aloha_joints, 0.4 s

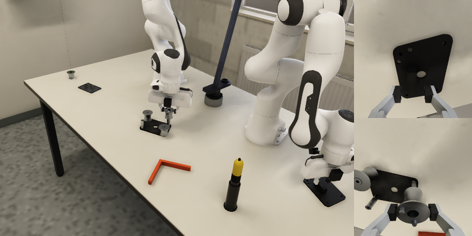R joints 13 20 37 139 -27 28 36, 348 25 93, 0 -2 -100, -60 80 -2, 49. L joints -40 14 -24 158 32 11 -33, 182 709 51, 0 0 -100, -87 49 0, 36. Camera 1165 944 818, -58 -62 -53, -74 67 4
[-0.691, 0.243, -0.412, 2.763, 0.552, 0.184, -0.572, 0.44, 0.227, 0.342, 0.646, 2.433, -0.474, 0.488, 0.633, 0.62]

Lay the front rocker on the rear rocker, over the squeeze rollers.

[-0.832, 0.341, -0.234, 2.721, 0.715, 0.117, -0.699, 0.44, 0.277, 0.402, 0.581, 2.418, -0.549, 0.449, 0.687, 0.49]
